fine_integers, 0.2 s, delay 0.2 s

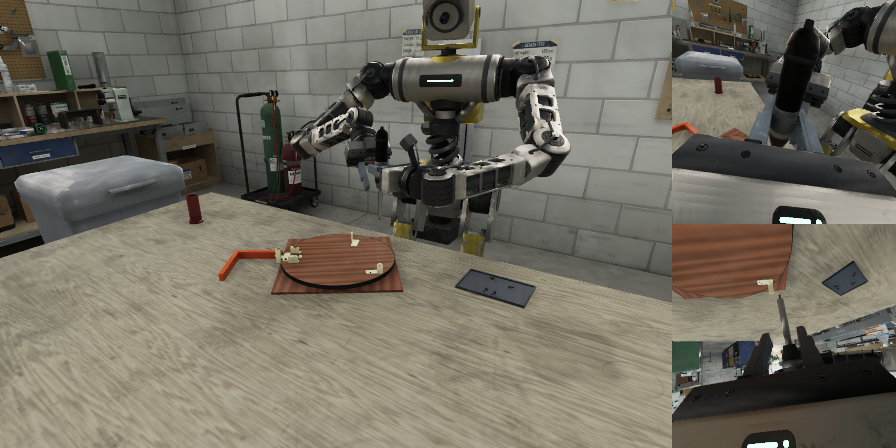R 405 -64 202, 57 49 -66, -66 75 -1, 36. L 422 -46 248, -56 -83 0, -83 56 -3, 31. Base. Camera 1280 328 481, -80 -47 -37, -49 87 -4
40490,-6398,20151,-8223,21640,3565,3562,42215,-4555,24798,7429,-14521,7860,3063,0,0,0

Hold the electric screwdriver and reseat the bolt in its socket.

40141,-6645,20571,-8233,21640,3577,3562,42212,-4550,24853,7432,-14518,7853,2073,2,-7,-2
